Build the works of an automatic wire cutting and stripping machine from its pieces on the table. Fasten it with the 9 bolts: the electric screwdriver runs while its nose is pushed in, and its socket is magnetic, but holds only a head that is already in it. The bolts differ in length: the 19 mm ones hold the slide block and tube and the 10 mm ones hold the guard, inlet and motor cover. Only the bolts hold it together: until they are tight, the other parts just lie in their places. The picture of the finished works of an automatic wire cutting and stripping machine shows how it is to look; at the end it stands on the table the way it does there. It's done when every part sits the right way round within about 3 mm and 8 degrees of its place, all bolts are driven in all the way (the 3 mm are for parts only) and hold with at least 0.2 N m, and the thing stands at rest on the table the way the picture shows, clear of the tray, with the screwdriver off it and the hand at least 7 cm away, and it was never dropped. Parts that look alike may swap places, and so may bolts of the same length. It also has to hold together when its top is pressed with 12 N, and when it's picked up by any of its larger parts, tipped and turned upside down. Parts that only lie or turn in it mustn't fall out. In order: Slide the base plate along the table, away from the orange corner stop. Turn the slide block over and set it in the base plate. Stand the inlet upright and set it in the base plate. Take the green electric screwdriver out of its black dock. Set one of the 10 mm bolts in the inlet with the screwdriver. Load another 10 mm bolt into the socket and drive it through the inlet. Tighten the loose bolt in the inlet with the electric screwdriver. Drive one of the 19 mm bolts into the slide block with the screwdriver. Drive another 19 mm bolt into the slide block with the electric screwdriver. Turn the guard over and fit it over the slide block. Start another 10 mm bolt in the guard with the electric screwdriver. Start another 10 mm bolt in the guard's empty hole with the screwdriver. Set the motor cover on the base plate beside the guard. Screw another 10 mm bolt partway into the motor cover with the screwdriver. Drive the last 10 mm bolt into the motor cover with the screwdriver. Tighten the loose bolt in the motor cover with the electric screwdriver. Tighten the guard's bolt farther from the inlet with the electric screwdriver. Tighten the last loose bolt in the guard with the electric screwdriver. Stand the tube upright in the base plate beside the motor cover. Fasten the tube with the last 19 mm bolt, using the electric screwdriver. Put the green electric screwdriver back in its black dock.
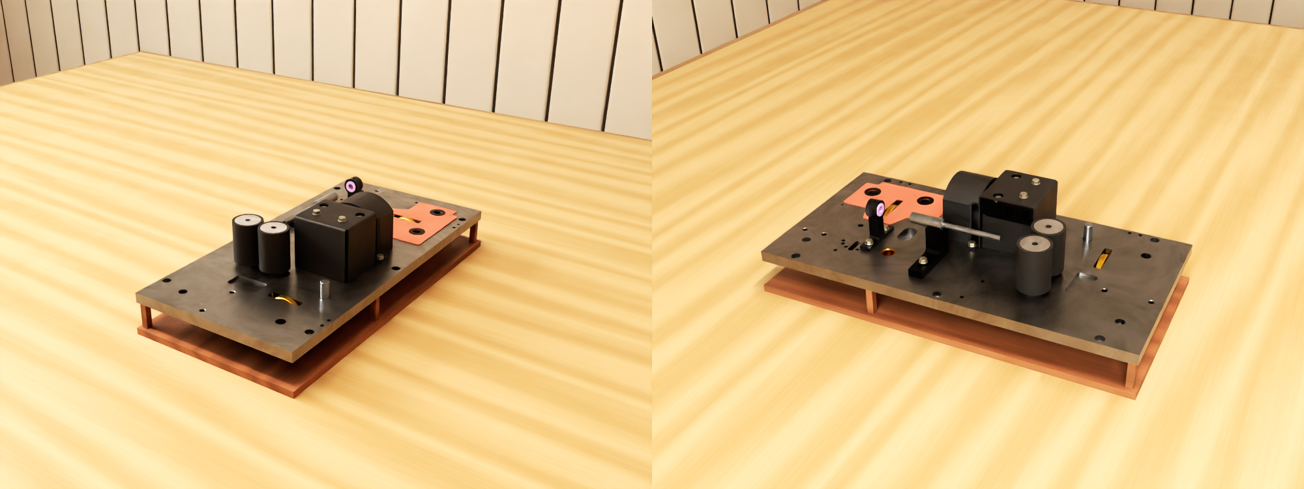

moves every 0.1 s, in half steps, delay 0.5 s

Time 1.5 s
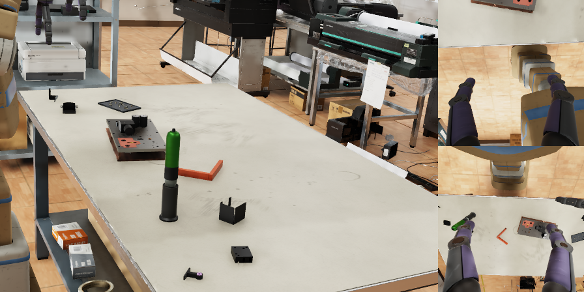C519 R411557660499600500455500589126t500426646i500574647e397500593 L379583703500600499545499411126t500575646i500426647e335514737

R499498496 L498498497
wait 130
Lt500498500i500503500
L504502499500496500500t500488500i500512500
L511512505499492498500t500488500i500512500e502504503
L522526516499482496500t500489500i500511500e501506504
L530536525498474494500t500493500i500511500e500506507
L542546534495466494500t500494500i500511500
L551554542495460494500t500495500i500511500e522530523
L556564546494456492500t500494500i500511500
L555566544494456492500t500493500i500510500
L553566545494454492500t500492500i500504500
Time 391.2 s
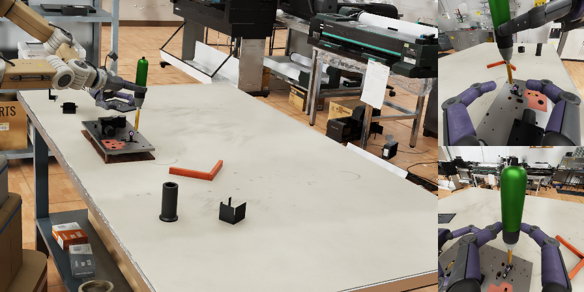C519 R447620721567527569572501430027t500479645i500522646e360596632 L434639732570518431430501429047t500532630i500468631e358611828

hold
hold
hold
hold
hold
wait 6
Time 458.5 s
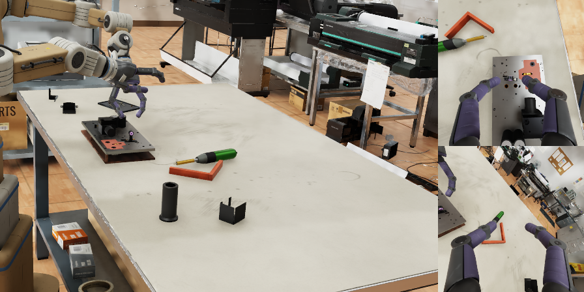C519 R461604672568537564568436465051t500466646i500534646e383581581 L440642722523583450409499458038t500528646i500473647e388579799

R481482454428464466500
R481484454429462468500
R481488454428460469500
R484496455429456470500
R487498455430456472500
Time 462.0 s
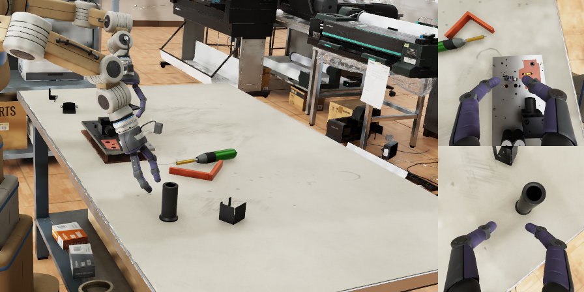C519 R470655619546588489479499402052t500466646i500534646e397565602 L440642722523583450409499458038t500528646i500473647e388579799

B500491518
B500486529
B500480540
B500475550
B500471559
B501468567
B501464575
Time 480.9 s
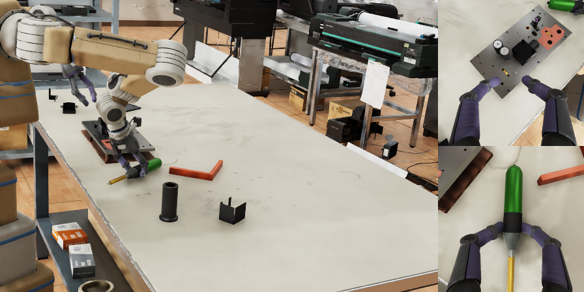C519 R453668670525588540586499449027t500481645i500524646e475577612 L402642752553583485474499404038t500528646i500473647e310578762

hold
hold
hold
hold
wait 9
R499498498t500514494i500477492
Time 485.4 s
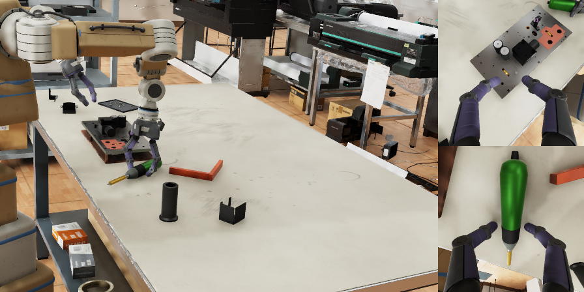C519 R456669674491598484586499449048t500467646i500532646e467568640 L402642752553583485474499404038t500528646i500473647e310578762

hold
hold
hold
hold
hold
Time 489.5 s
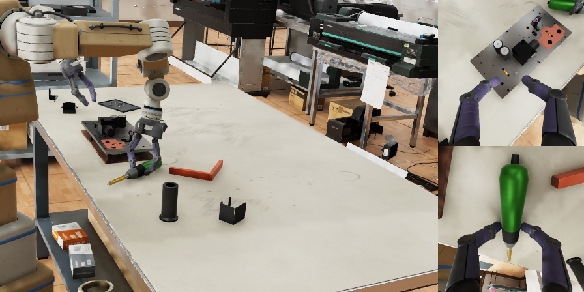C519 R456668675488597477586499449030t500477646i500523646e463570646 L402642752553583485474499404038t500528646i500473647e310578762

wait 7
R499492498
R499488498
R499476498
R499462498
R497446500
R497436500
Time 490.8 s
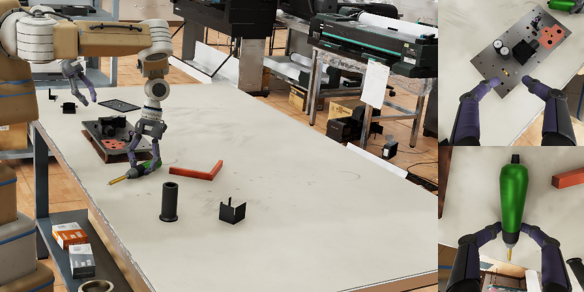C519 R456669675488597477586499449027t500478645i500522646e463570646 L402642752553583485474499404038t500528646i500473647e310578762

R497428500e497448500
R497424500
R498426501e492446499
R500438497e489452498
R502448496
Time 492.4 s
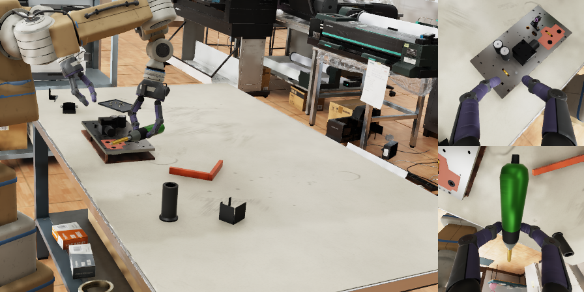C519 R457640675488597477586499449027t500478645i500522646e463549641 L402642752553583485474499404038t500528646i500473647e310578762

hold
hold
hold
hold
hold
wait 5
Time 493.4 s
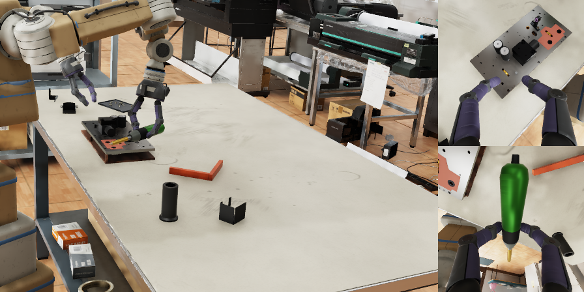C519 R457640675488597477586499449027t500478645i500522646e463549641 L402642752553583485474499404038t500528646i500473647e310578762

hold
hold
hold
hold
hold
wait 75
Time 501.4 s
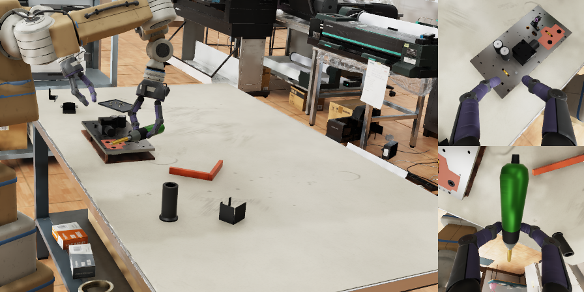C519 R457640675488597477586499449027t500478645i500522646e463549641 L402642752553583485474499404038t500528646i500473647e310578762

hold
hold
hold
hold
hold
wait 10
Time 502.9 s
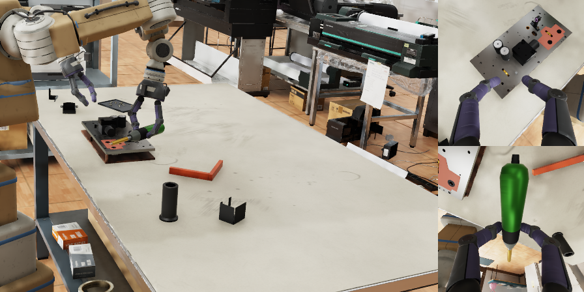C519 R457640675488597477586499449027t500478645i500522646e463549641 L402642752553583485474499404038t500528646i500473647e310578762

hold
hold
hold
hold
hold
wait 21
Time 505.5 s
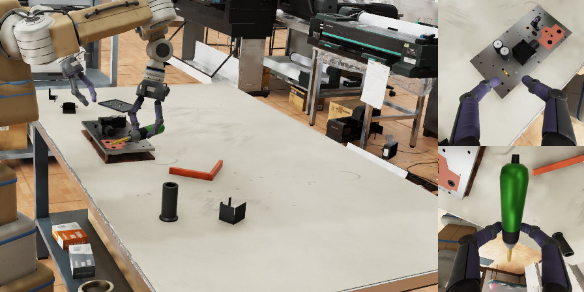C519 R457640675488597477586499449027t500478645i500522646e463549641 L402642752553583485474499404038t500528646i500473647e310578762

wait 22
R496496498500502500500
R489496498500506503500
R478498501498512504500
R462502506496522508500
R445504510495532514500
R429502512492540516500e499514508
R421496511490546517500
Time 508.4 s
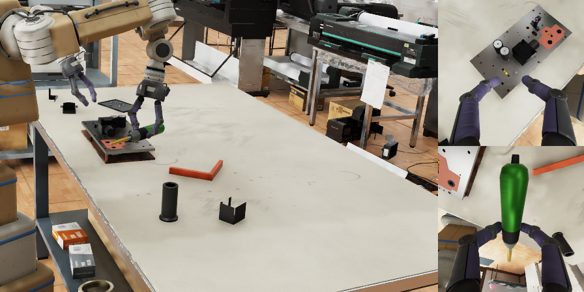C519 R457641675487597477586499449027t500478645i500522646e463549641 L402642752553583485474499404038t500528646i500473647e310578762

R417492511487550519500
R418490510484550522500
R419488507481550521500e506530501
R423484507480546520500
R427480509477546519500
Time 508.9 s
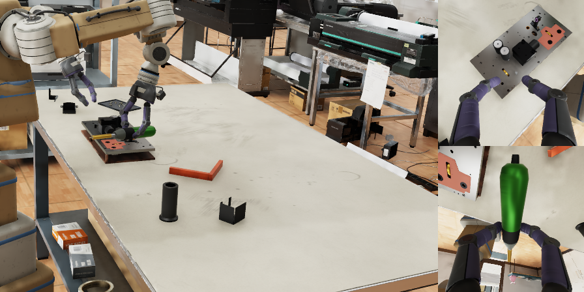C519 R446642677474594478572504431027t500478645i500522646e463552642 L402642752553583485474499404038t500528646i500473647e310578762

R433480510473546520500
R439474512471544518500
R443474510470544520500
R446472507469544518500
R449468508466542518500
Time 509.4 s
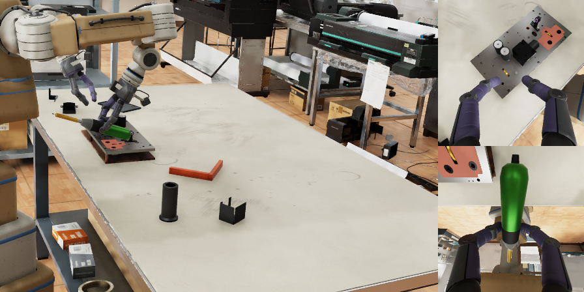C519 R425640680450584481536500407027t500478645i500522646e465559641 L402642752553583485474499404038t500528646i500473647e310577762

R455466510466540518500
R458466511465540516500
R463466510463540517500
R468466511462538516500
R475466513460538517500
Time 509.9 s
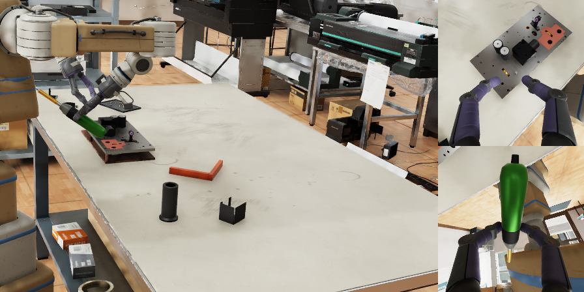C519 R408634682430570485499477403027t500478645i500522646e467568640 L402642752553583485474499404038t500528646i500473647e310577762

R479466513460536517500
R482470513462536516500
R485472513461536514500
R489472515459536515500
R493472518459536515500
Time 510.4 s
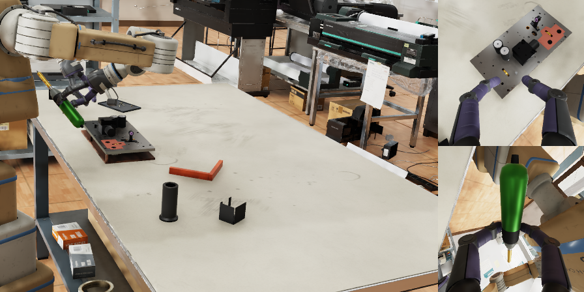C519 R398626686417556491472446421027t500478645i500522646e467576637 L402642752553583485474499404038t500528646i500473647e310577762

R497474520459536515500
R501476519457536516500
R506478518460536517500
R507478517460534517500
R511480519460536517500
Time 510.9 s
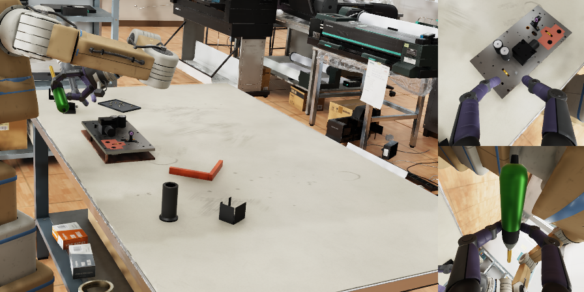C519 R394619690410543502460419457027t500478645i500521646e467584633 L402642752553583485474499404038t500528646i500473647e310577762

R514482522461536518500
R519484523461536518500
R524484522463536520500
R527484523463536520500
R527486520462536523500
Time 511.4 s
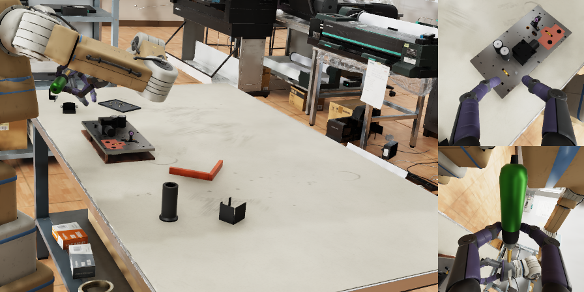C519 R395613696408534517466406502027t500478645i500521646e467591628 L402642752553583485474499404038t500528646i500473647e310577762

R530488520462536523500
R531490519465536523500
R536490518466536525500
R540492518467538526500
R542492517467536526500
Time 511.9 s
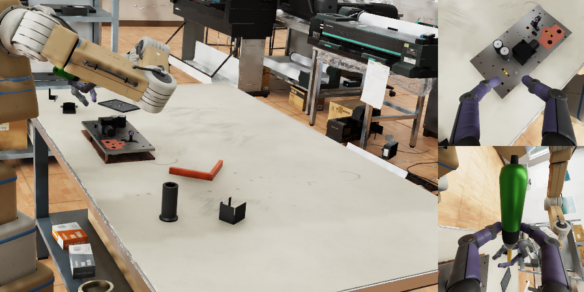C519 R400610703411529536488410542027t500478645i500521646e467596622 L402642752553583485474499404038t500528646i500473647e310577762

R543492515467536526500
R545492514470536527500
R547492513471536528500
R550494511472538530500
R550496508474538532500
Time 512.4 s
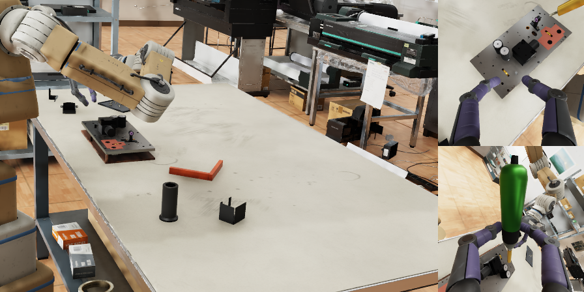C519 R410608709420525555524429567027t500478645i500521646e466600615 L402642752553583485474499404038t500528646i500473647e310577762

R551496505476538532500e502512476
R550496503476536532500
R549496499480534530500
R546492499484530526500
R533498498488522521500
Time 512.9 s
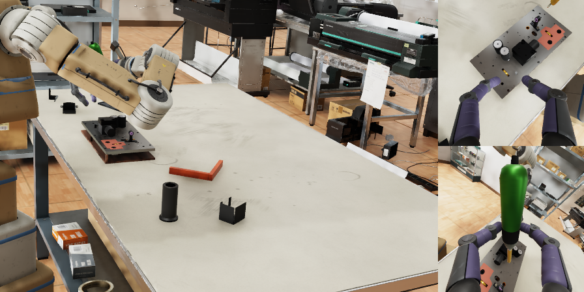C519 R423607714435525572561460569027t500478645i500522646e466602609 L402642752553583485474499404038t500528646i500473647e310577762

R523498501492514513500
R510498500496508505500
hold
R497496500500500500500
hold
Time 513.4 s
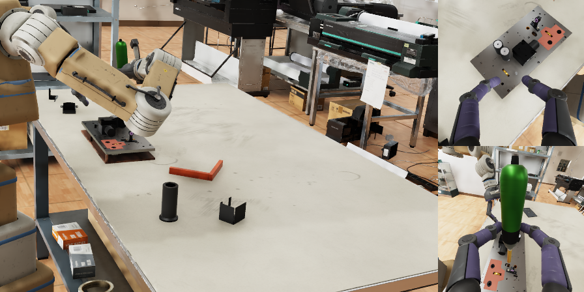C519 R437607715453525585586492550027t500478645i500522646e466604603 L402642752553583485474499404038t500528646i500473647e310578762

hold
hold
hold
hold
hold
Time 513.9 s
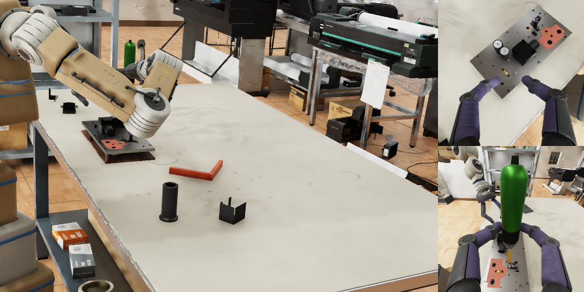C519 R440607715457526587590500544027t500478645i500522646e466604602 L402642752553583485474499404038t500528646i500473647e310578762

hold
hold
hold
hold
hold
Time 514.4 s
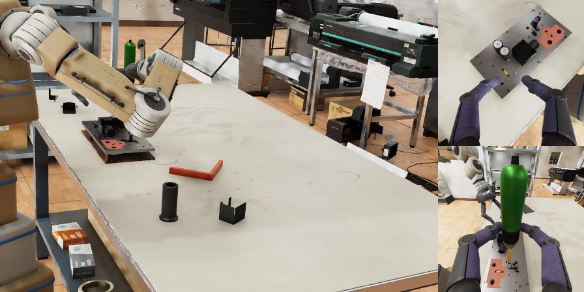C519 R440607715457526587589500545027t500478645i500522646e466604602 L402642752553583485474499404038t500528646i500473647e310578762

hold
hold
hold
hold
hold
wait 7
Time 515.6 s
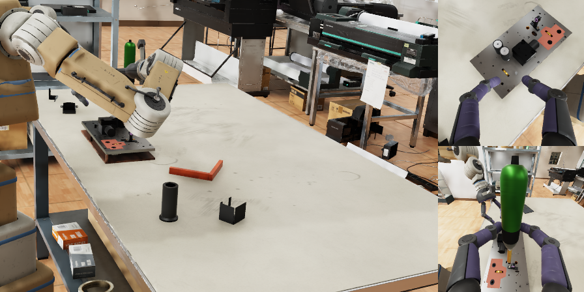C519 R440607715457526587589500545027t500478645i500522646e466604602 L402642752553583485474499404038t500528646i500473647e310578762

hold
hold
hold
hold
hold
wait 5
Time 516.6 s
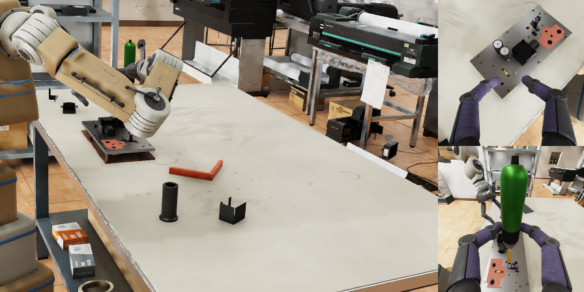C519 R440607715457526587589500545027t500478645i500522646e466604602 L402642752553583485474499404038t500528646i500473647e310578762

hold
hold
hold
hold
hold
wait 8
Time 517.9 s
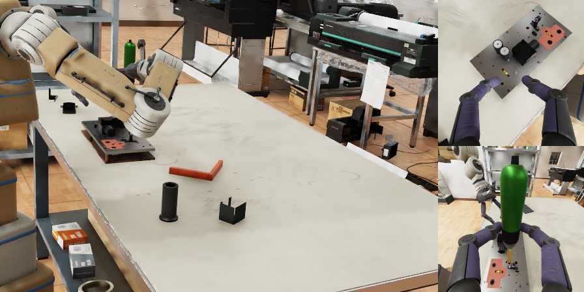C519 R440607715457526587589500545027t500478645i500522646e466604602 L402642752553583485474499404038t500528646i500473647e310578762

hold
hold
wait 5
Lt500502501i500498501
Lt500514504i500486503
Lt500529504i500470503
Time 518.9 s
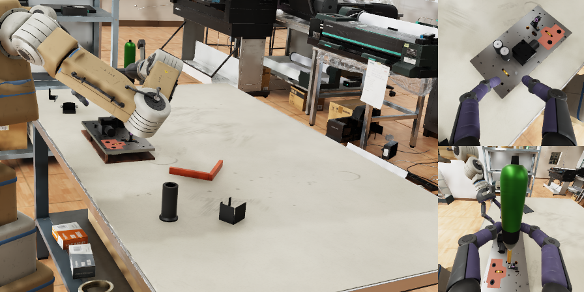C519 R440607715457526587589500545027t500478645i500522646e466604602 L402642752553583485474499404038t500528646i500473647e310578762

Lt500536501i500460500
Lt500530497i500465497
Lt500519496i500479496
Lt500512496
Lt500506498
hold
Lt500499500
hold
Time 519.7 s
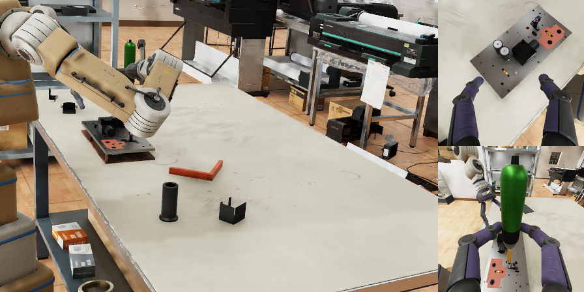C519 R440607715457526587589500545027t500478645i500522646e466604602 L402642752553583485474499404113t500564649i500435649e310578762

Lt500499500
hold
hold
hold
hold
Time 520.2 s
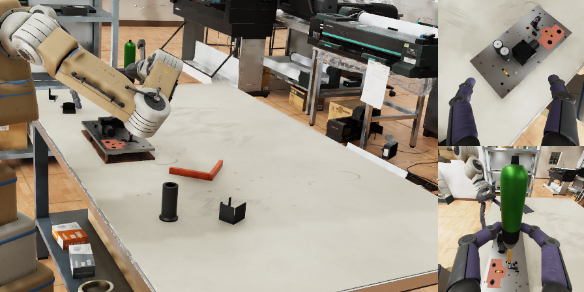C519 R440607715457526587589500545027t500478645i500522646e466604602 L402642752553583485474499404126t500574646i500426647e310578762

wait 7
R498496501 L499498498500498497500t500492500i500508500
R499496513500504500500 L502496493500496490500t500487500i500512500
R504494529500510500500 L508496487499490478500t500488500i500511500
R511492552500516500500 L515496479498482464500t500491500i500510499
R518490571498522501500 L524496472498476450500t500494500i500511500
R525490588498528501500 L532494466497472435500t500495500i500511500
R528488593499530498500 L534494462495470429500t500495500i500512500
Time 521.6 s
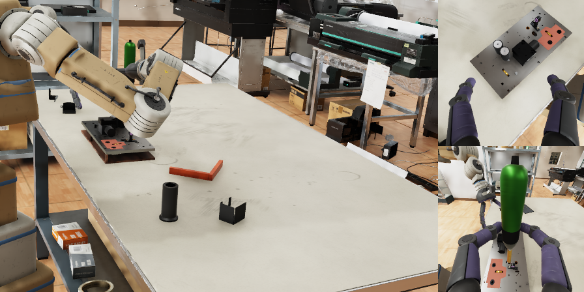C519 R440607716457526587589500545027t500478645i500522646e466604602 L403642752554583485474500403126t500573646i500428647e310578762

R527488587499530498500 L530496466494472430500t500494500i500511498e462616441
R521488569500526500500 L526496474496476441500t500493500i500511493
R514492547500518500500 L517498483498482457500t500492500i500512487
R510494527500512500500 L508496487499488471500t500492498i500511486
L502496493t500492495i500504493
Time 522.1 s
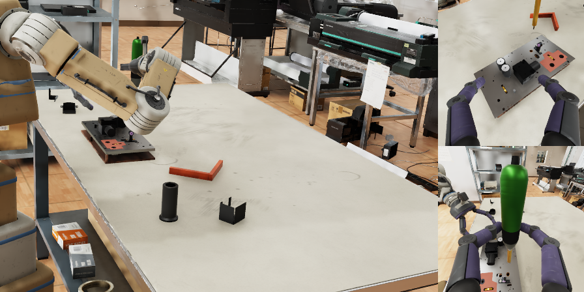C519 R445606731470526592595501531027t500478645i500522646e464606614 L409641747580560495490505401094t500557646i500446647e298594760

L501496494500498493500t500492492i500503495
L500498497t500491489i500501498
L499498498t500496494
Lt500497495
Lt500498497
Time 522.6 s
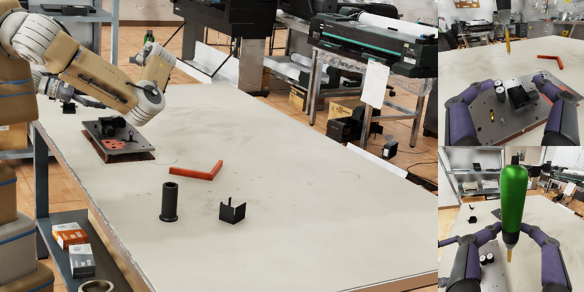C519 R450605747488527596599501512027t500478645i500522646e460606628 L416640741597521510510500400064t500546646i500466635e293615747

Lt500497495
Lt500498500i500502499 B500505495
Lt500498502i500506498 B500513485
R496494501 Lt500495501i500510497 B501523474
Lt500499498i500498501 B502532464
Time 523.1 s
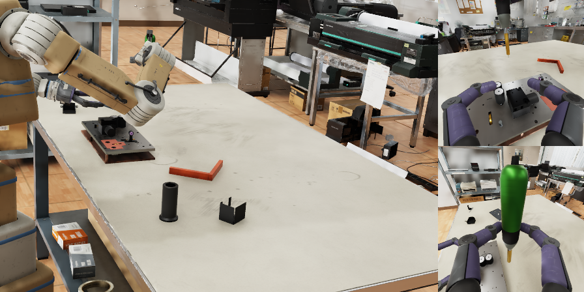C519 R451605748489527596599501511027t500478645i500522646e459606629 L416640741598518511511500401051t500536635i500468631e293616746

Lt500501497 B502540454
Lt500502498 B503549445
B504555438
B505562430
B505567424
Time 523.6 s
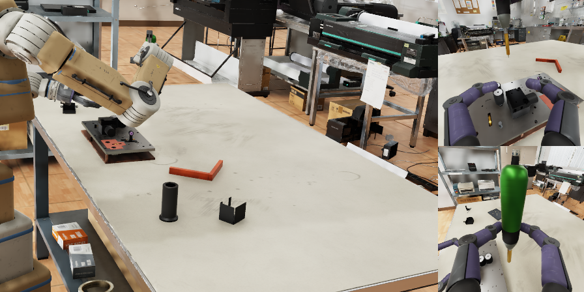C519 R451605746492527596600501508027t500478645i500522646e455606627 L416639741598518507507500400042t500532633i500473629e293616751

B505569422
B506572419
B507573418
B507573417
B506569421
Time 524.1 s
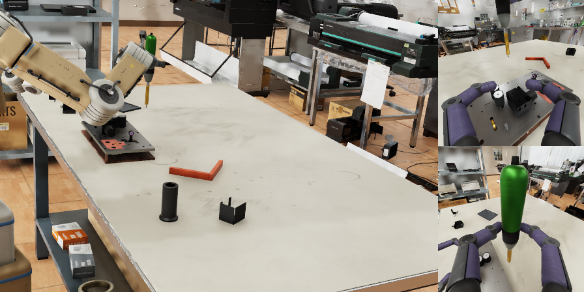C519 R452605741512527596599501487027t500478645i500522646e431606624 L416639743598518487487500401047t500532630i500469631e298616777

B505566425
B505563429
B504557436
B503550443
B502543452
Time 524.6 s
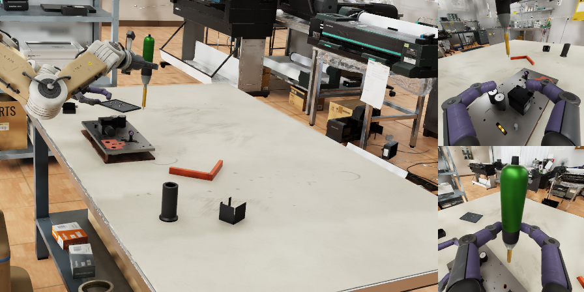C519 R450605734539527588591501459027t500478645i500522646e397606627 L417640746590518459459500409047t500532630i500469631e314616812

B502534462
B501524473
B501515483
hold
hold
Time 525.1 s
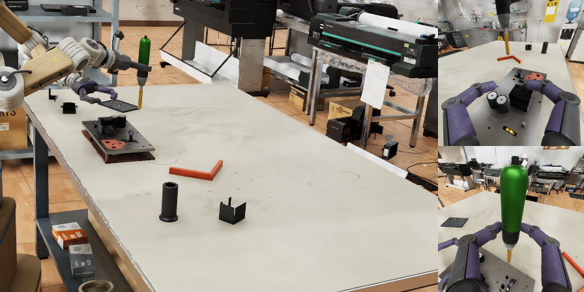C519 R447605728559527576579501438027t500478645i500522646e370606636 L418640747577518439438500422047t500532630i500469631e334616836

hold
hold
hold
hold
hold
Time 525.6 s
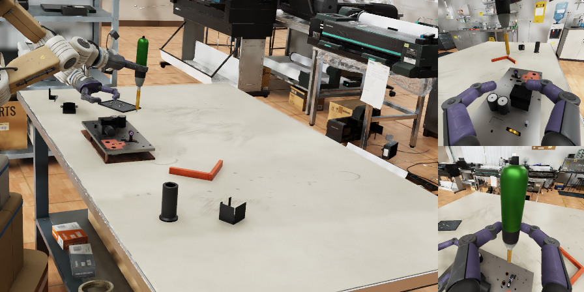C519 R446605726566527570573501432027t500478645i500522646e361606642 L419640748571518432431500428047t500532630i500469631e343616844

hold
hold
hold
hold
hold
hold
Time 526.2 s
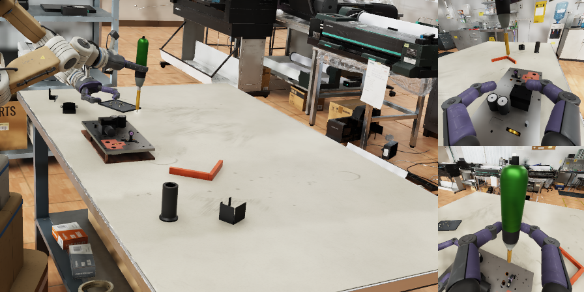C519 R446605725566527571573501432027t500478645i500522646e361606642 L419640747571518432431500427047t500532630i500469631e343616844

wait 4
R497498500
R498506497
R498518494
R497534490
R497546485500502500500
R497550485
R497542490
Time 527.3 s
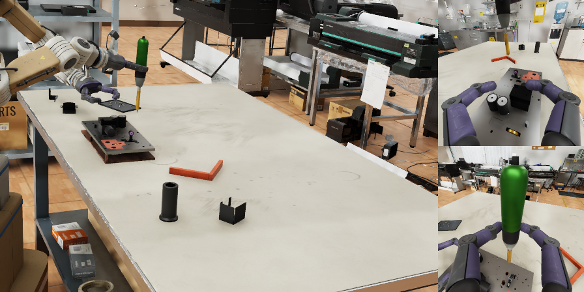C519 R446605725566527571573501432027t500478645i500522646e361606642 L419640747571518432431500427047t500532630i500469631e343616844

R498528494
R498516497
R497504500
hold
hold
